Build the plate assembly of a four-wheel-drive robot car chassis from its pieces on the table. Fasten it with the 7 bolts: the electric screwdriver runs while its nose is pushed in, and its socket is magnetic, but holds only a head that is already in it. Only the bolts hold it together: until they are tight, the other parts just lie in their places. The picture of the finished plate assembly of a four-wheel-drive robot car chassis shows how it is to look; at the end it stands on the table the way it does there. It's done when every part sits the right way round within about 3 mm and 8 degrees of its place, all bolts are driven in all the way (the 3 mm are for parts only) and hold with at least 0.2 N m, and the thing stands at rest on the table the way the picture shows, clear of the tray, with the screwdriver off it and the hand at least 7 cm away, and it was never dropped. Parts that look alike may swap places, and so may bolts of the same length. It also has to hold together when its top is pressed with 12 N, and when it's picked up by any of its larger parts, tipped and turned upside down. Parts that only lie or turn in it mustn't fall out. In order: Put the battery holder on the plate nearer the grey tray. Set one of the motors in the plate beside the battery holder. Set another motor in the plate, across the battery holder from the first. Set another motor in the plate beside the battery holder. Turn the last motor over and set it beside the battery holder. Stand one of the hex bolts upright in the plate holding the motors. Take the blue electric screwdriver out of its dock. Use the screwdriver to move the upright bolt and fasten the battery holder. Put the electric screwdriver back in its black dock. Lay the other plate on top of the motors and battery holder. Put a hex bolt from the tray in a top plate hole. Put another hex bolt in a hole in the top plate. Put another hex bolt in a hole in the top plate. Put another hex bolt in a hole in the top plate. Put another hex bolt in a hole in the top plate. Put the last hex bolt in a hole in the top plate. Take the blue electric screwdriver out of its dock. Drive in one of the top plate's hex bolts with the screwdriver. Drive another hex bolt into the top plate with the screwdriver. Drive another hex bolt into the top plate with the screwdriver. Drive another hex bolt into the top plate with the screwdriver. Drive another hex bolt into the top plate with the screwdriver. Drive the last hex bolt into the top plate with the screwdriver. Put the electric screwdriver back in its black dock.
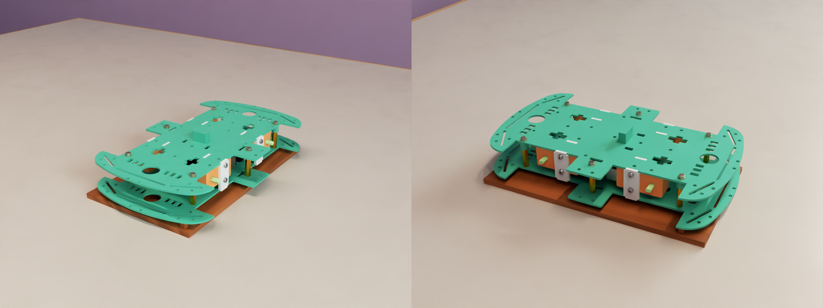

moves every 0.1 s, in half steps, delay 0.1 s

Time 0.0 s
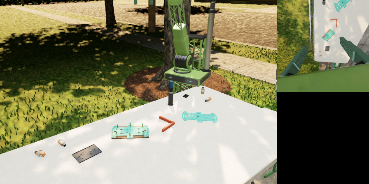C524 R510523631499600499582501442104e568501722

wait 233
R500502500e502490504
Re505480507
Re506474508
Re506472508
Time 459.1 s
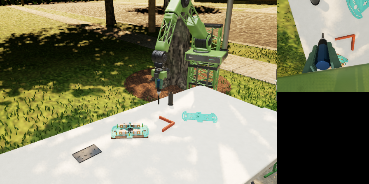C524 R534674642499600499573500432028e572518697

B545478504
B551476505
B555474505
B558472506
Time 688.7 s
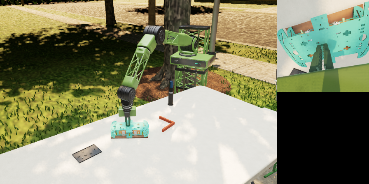C524 R481712574500600500600500498007e528573647

R501504498503500500500
R500506500
R500506500
R500504503
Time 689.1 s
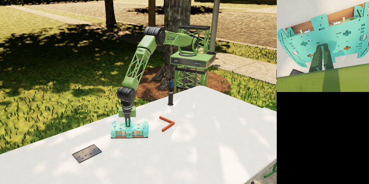C524 R481713573500600502600500498007e528575646

hold
R500502503
hold
R500502503
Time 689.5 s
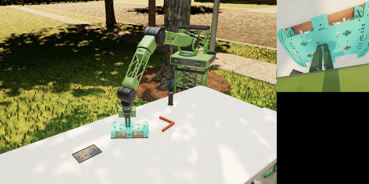C524 R481713574500600502600500498007e528574647

hold
hold
hold
R500502500
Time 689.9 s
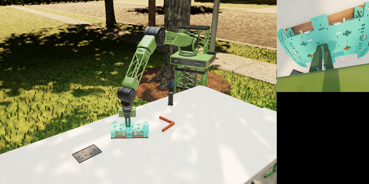C524 R481713574500600502600500498007e528574647

R500502497
hold
R500502500
hold
hold
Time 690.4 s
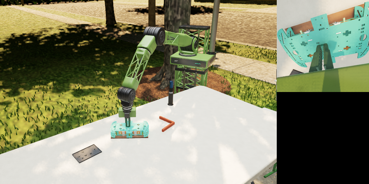C524 R481713574500600502600500498007e528575647

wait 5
R500502500500500500515
R500502500500500500503
hold
hold
R499498502
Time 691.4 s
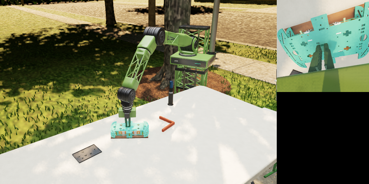C524 R481713574500600502600500498010e528575647

R497498500
hold
hold
R503500500
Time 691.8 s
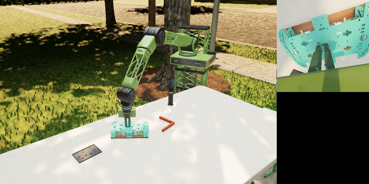C524 R481713574500600502600500498010e528575647

hold
R503500500
R503500503
R503500503
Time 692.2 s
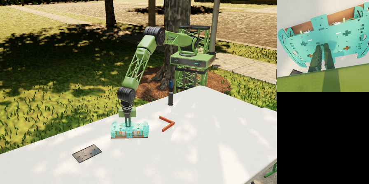C524 R481713574500600502600500498010e528574647

hold
R497500500
R496500499
hold
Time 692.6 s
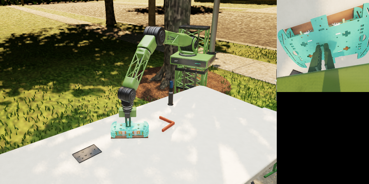C524 R481713574500600502600500498010e528574647

R498500499
R498500499
hold
R503500500
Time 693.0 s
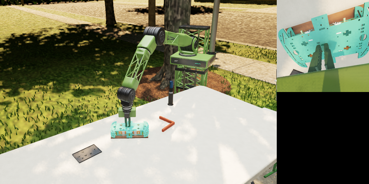C524 R481713574500600502600500498010e528575647

hold
R503500500
hold
hold
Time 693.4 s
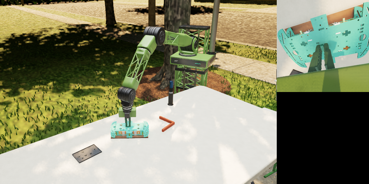C524 R481713574500600502600500498010e528574647

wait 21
R497500500
hold
R497502500
hold
R500500500
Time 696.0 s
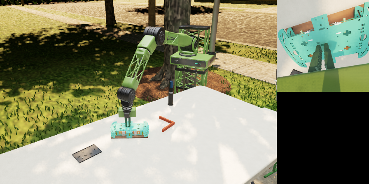C524 R481713574500600502600500498010e528575647

R503500500
hold
R503500500
R504500498
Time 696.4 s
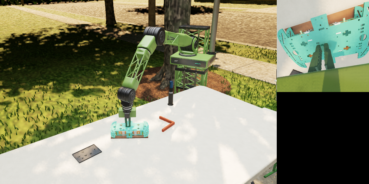C524 R481713574500600502600500498010e528574647

hold
R498500499
hold
R497500500
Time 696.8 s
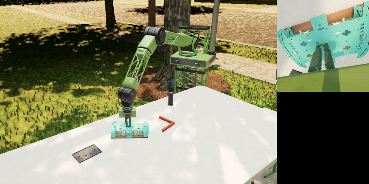C524 R481713573500600502600500498010e528575646

R497500500
R496500502
hold
R502500501
